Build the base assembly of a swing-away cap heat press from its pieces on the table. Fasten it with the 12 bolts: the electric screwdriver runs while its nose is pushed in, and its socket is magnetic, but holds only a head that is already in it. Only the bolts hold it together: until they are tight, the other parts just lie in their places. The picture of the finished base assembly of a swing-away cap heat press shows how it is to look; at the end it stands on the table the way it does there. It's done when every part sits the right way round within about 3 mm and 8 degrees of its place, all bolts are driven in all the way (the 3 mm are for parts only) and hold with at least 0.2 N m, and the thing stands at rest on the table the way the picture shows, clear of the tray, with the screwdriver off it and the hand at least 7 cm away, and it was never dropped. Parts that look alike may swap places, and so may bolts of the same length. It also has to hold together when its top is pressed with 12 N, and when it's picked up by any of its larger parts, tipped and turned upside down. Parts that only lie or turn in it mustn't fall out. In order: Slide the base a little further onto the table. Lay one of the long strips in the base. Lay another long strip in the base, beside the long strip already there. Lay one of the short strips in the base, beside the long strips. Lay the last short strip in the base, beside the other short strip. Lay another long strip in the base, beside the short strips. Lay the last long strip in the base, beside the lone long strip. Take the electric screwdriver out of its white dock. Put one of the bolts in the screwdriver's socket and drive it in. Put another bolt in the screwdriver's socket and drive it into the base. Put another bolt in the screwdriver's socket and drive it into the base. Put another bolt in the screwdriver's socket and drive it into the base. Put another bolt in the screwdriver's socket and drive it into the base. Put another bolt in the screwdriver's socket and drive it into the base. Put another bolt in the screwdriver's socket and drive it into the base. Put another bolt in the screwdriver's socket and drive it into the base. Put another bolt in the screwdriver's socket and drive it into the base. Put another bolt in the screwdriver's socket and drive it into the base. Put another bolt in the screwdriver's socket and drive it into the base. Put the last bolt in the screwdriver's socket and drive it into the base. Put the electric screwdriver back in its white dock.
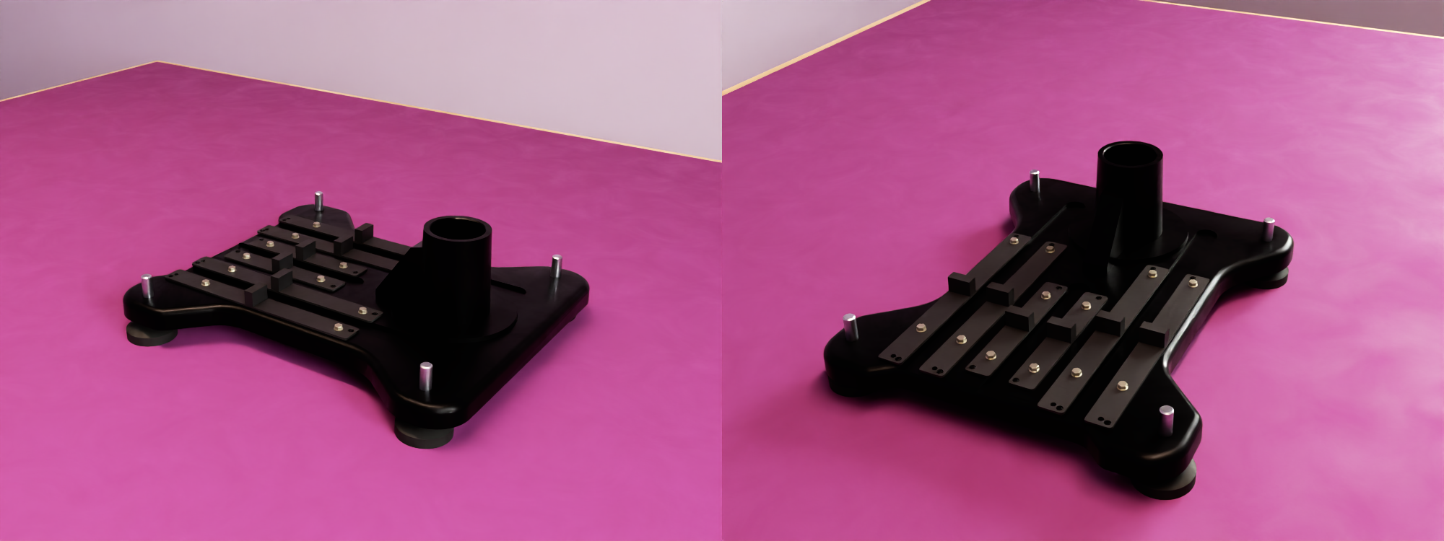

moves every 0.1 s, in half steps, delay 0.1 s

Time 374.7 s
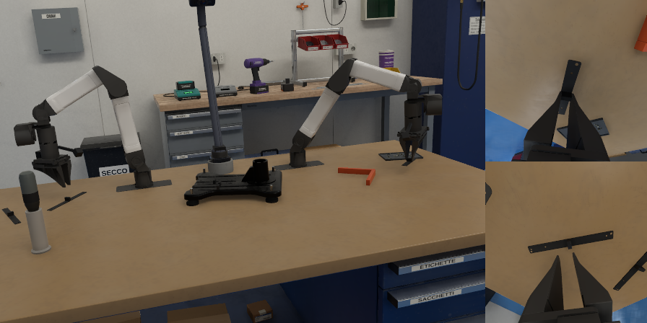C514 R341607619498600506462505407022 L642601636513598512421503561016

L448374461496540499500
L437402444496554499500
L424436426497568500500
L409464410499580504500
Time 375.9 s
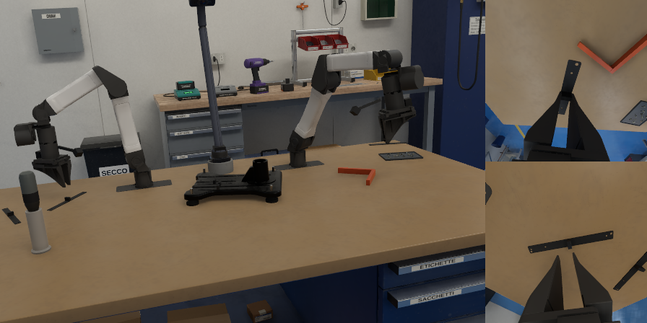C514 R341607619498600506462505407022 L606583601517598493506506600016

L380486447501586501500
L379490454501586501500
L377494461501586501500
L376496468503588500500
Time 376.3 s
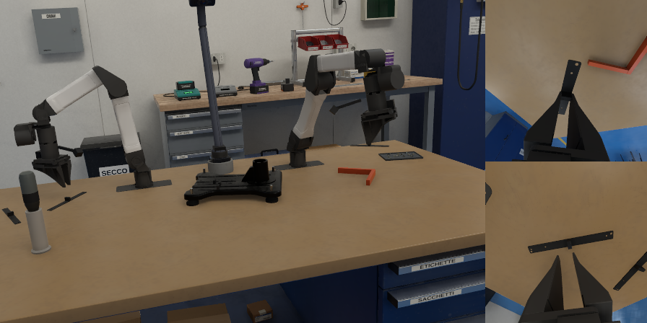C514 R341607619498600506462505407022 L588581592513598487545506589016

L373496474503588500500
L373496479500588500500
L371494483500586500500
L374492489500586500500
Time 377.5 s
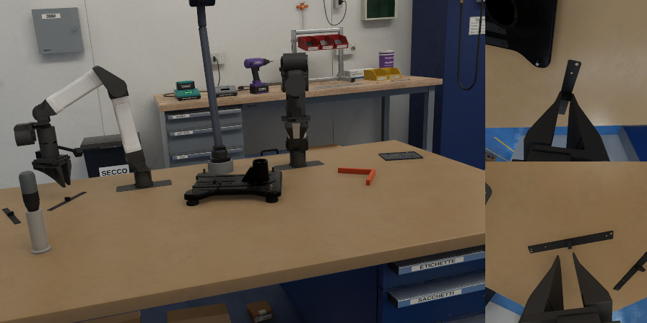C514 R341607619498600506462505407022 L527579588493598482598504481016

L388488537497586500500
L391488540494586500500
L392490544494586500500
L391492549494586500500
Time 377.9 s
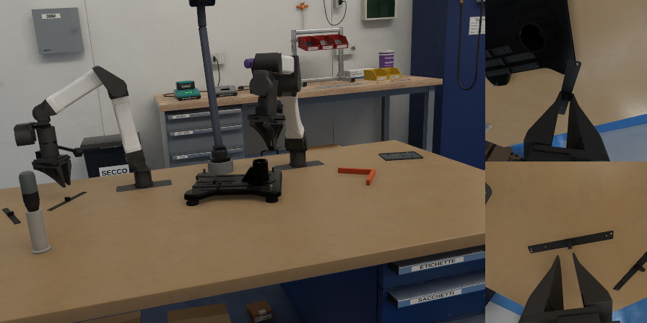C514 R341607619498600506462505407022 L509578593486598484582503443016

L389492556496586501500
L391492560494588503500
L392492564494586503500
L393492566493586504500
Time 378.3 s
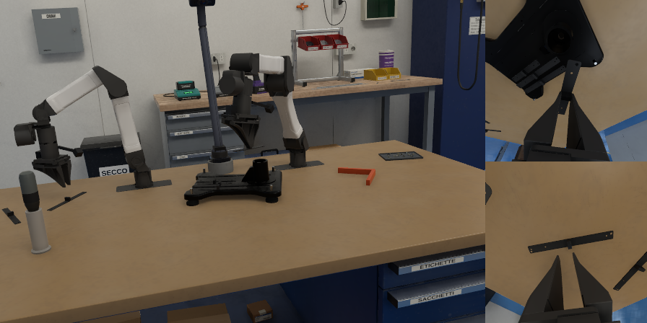C514 R341607619498600506462505407022 L494578601481597488557501418016

L392498564490584504500
L389510559487578507500
L391532552489570508500
L404568539491554508500
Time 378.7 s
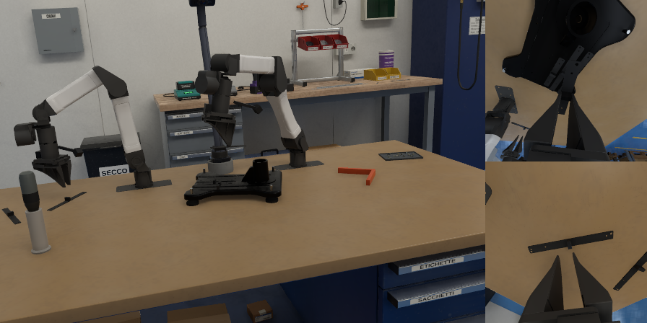C514 R341607619498600506462505407022 L477579613476597494517499401016

L423596528494540506500
L447608524499528501500
L464604521500522500500
L476586518500516500500
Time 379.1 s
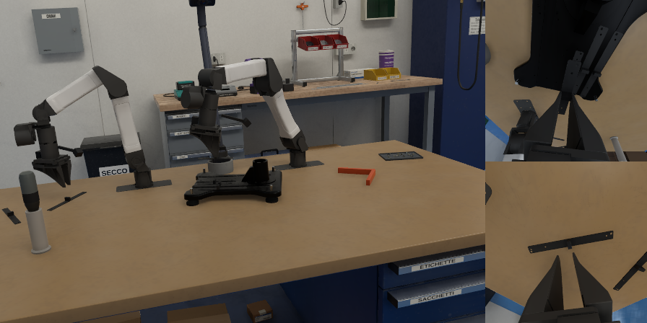C514 R341607619498600506462505407022 L470592619478598500501500400016

L486570514501512499500
L491550508501508499500
L496532504503504500500
L497518503
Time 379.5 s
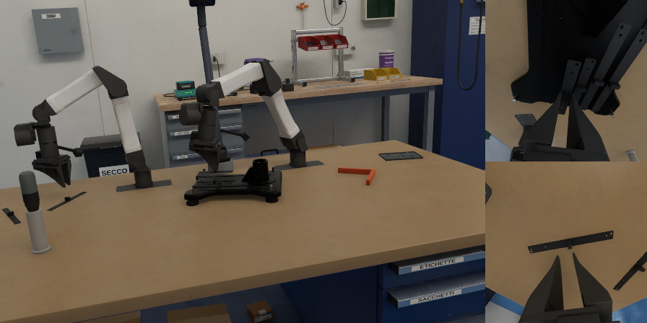C514 R341607619498600506462505407022 L469603622481598503496502400016

L499510501501502501500
L496506501
hold
hold
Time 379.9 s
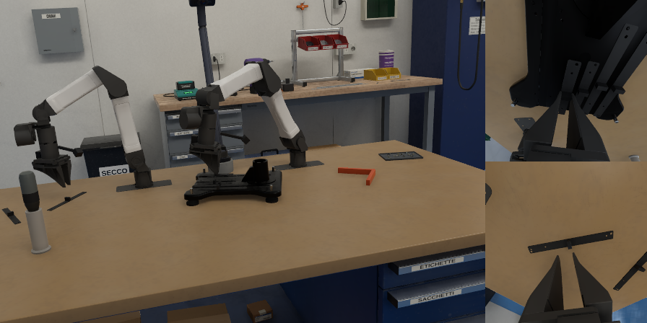C514 R341607619498600506462505407022 L469604622481598503496503400016

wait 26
L494506497
L493510496500502503500
L490516496
L489520497
L490524499
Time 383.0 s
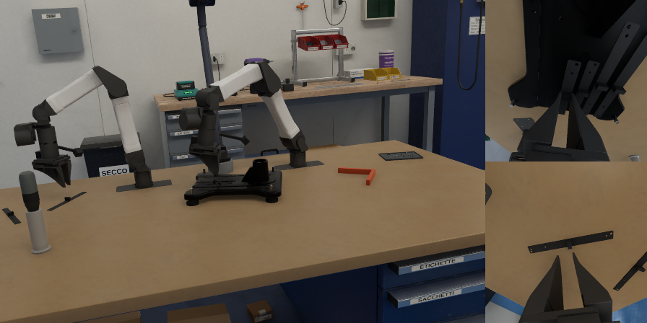C514 R341607619498600506462505407022 L469606622481598503496503400016

L492524500
L493520499
L494516500500500503500
L494512500
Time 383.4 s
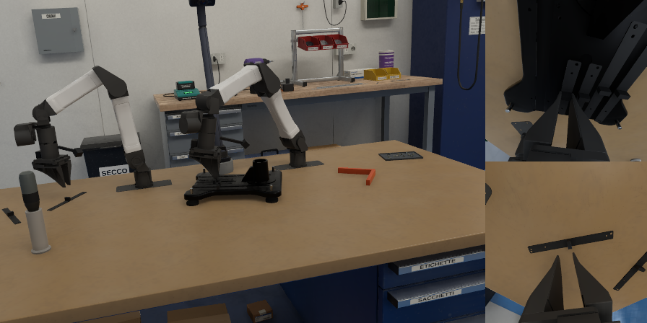C514 R341607619498600506462505407022 L469608622481598503496503400016

hold
L497504503
L497502506499498501500
L497504508500498500500
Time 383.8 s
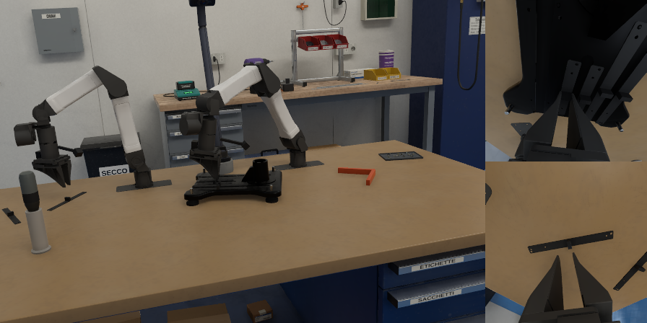C514 R341607619498600506462505407022 L469609622481598503496503400016

L496504507501500499500
L494504500
L493504493
L493502487503502500500
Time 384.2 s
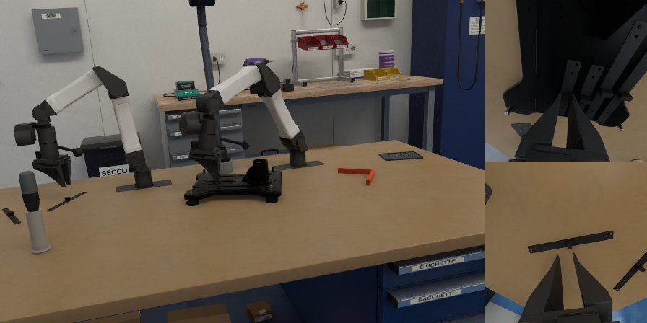C514 R341607619498600506462505407022 L469609622482598504496503400016

L496502484500502503500
L497500486497502506500
L497500489
L499498496497500506500
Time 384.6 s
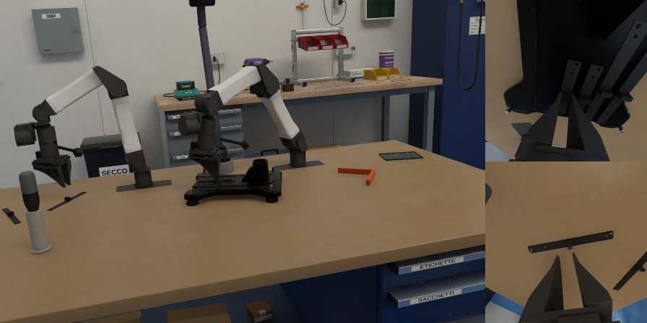C514 R341607619498600506462505407022 L469609622481598505496504400016

L497498500496500504500
L497500503
L497502503497500500500
hold
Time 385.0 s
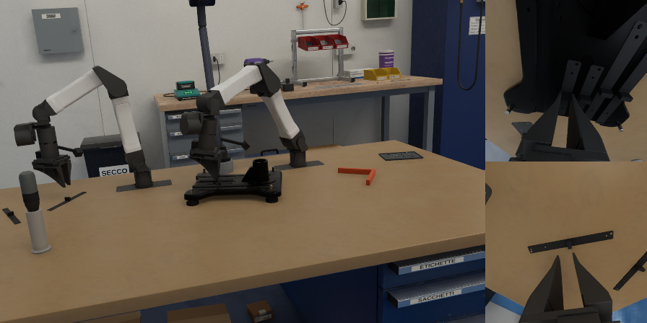C514 R341607619498600506462505407022 L469609622480598504495503400016

L500504500500498497500
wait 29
L499502499500500500500
L499500499500500500515
L499500499500500500508
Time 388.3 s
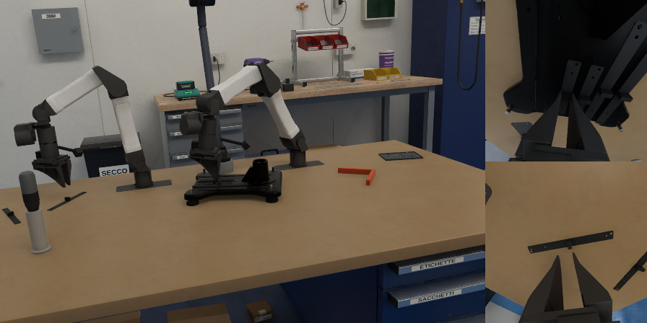C514 R341607619498600506462505407022 L469609622480598504496503400016

hold
L496500496
hold
hold
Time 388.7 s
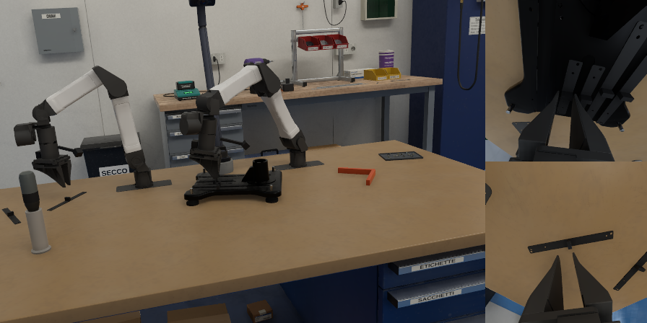C514 R341607619498600506462505407022 L469609622480598504496504400024

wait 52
L501500499
L510490501500500497500
L520474506504498493500
L537452500504488490500
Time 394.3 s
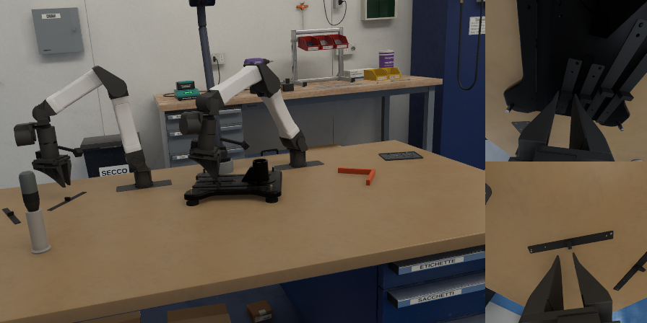C514 R341607619498600506462505407022 L469608622481598504496504400024

L555434488506474489500
L578424471507460487500
L596420458507446487500
L612424454507440487500
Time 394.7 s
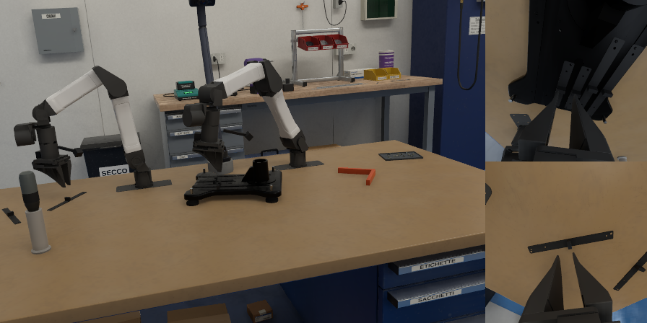C514 R341607619498600506462505407022 L476598617482598503510505401024

L622426458507436487500
L628432461506434489500
L626434463504432490500
L629446466503430492500
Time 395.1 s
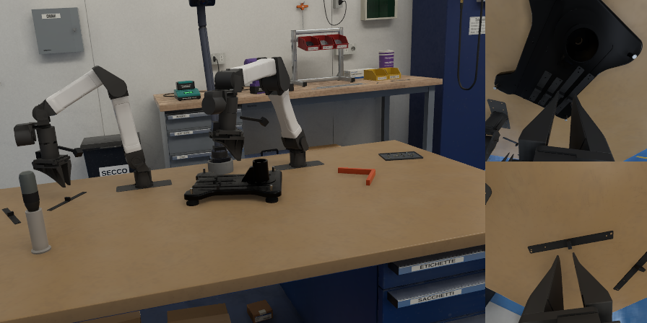C514 R341607619498600506462505407022 L495587607485599498544505410024

L630460470503426494500
L636474478503424494500
L640482488503422494500
L641486495504420493500
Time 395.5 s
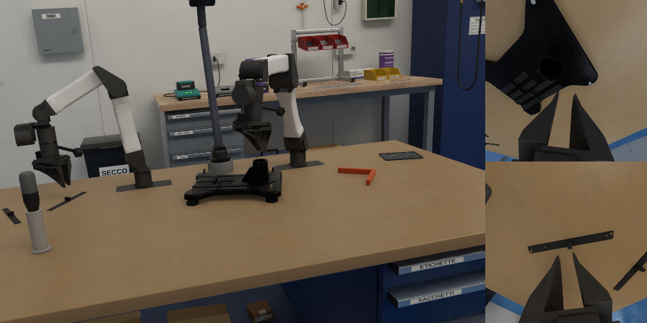C514 R341607619498600506462505407022 L513583602487599494570505429024

L641486504504418493500
L640488511506418494500
L640490519506416494500
L638490524504416496500
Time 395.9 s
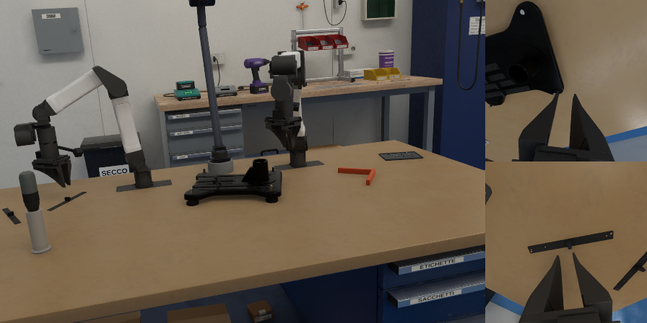C514 R341607619498600506462505407022 L535582602493599492593504462024

L634492528501416496500
L630508529501416496500
L627532532501416496500
L621554538503418494500
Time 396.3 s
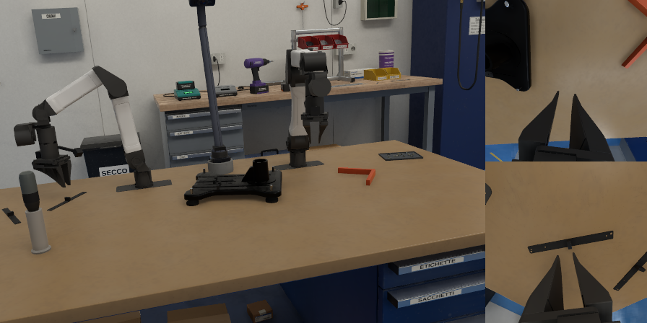C514 R341607619498600506462505407022 L556582607497600492600503503024

L616566546504422496500
L599562549504430496500
L582552552506440497500
L558534541504456499500
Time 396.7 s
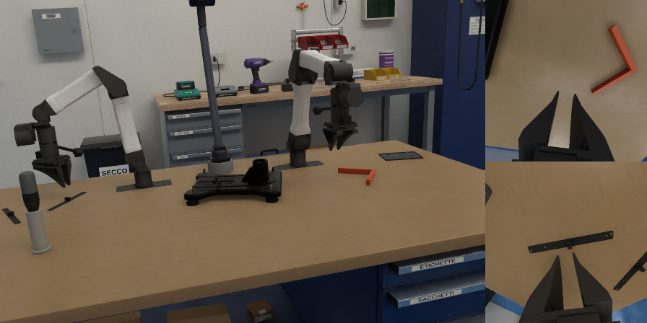C514 R341607619498600506462505407022 L573593617500600498591501542024

L538520530503472500500
L521510516
hold
hold
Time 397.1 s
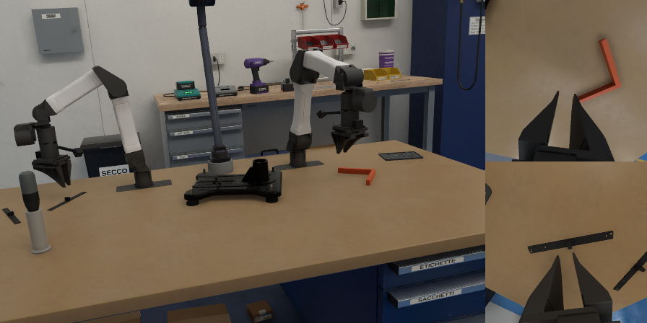C514 R341607619498600506462505407022 L576594620500600500587500549024

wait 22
R497502497499502501500
R493508493497502503500
R489516489497502506500
R486526486496502507500
R483536483496502507500
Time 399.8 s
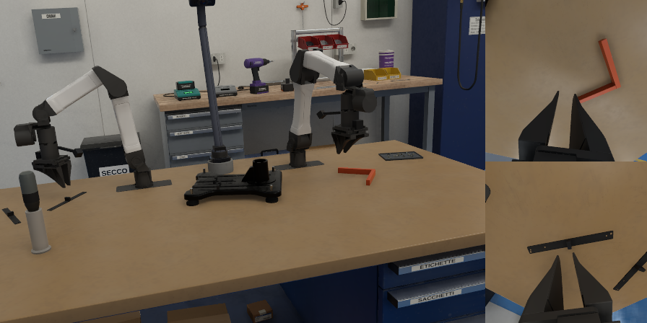C514 R341608619498600505463504407022 L576595620500600500587500549024

R486544483496502507500
R487546484
R492542489497502503500
R496536493
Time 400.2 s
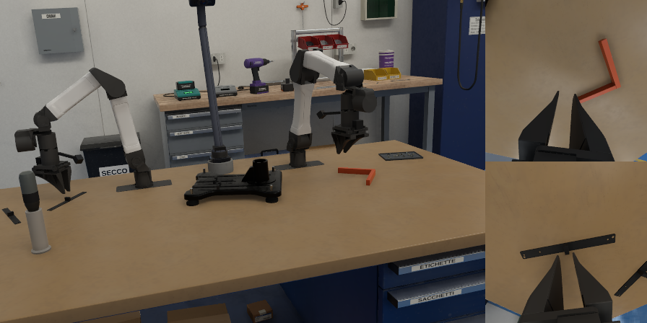C514 R340614617497600505463503407022 L576595620500600500587500549024

R499526496499502499500
R503516497
hold
hold
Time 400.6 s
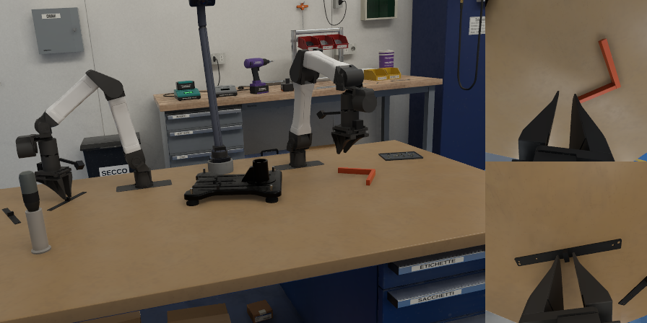C514 R341618617497600505463504407022 L576595620500600500587500549024

hold
hold
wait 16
R500502497499502499478
hold
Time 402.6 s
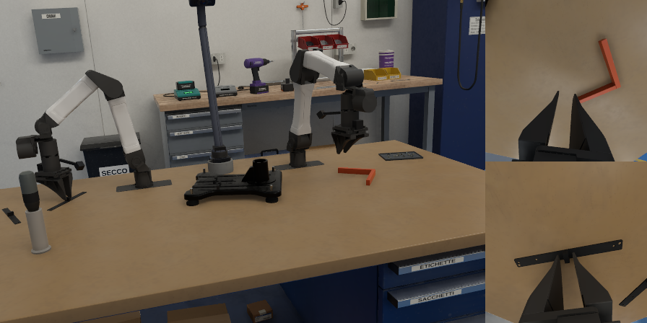C514 R341618617497600505463504407011 L576595620500600500587500549024

hold
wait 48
R510490499500500497500
R524472504503502492500
R544444507504500484500
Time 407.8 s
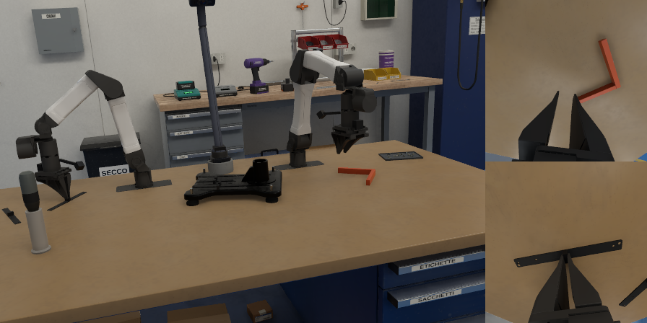C514 R341616617498600505463504407006 L576595620500600500587500549024

R564416510507500482500
R585400515509498477500
R606392519510496476500
R614394519510494476500
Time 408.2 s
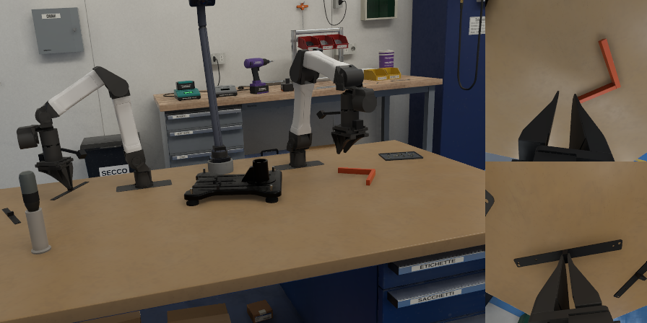C514 R347605618501600506465506407006 L576595620500600500587500549024

R616402512509490480500
R608422484506482486500
R597448444503470494500
R597472416499458499500
